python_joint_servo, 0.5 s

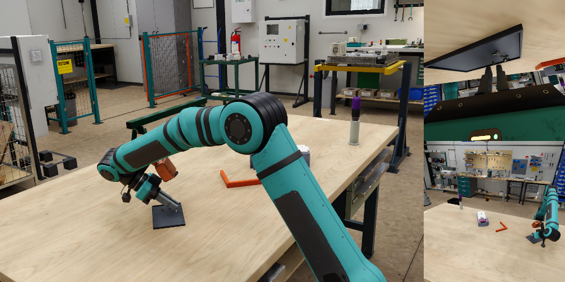R joints 12 29 87 -30 106 146, 733 -246 788, -70 -33 -63, 42 -91 0, 11. Base. Camera 74 720 1361, 45 -84 -30, -89 -45 -5
arm.servo_j([0.201, 0.514, 1.511, -0.518, 1.859, 2.551])
arm.gripper.move(0.011)
base.move(0.000, 0.000, 0.000)

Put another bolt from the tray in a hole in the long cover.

arm.servo_j([0.235, 0.511, 1.509, -0.414, 1.834, 2.644])
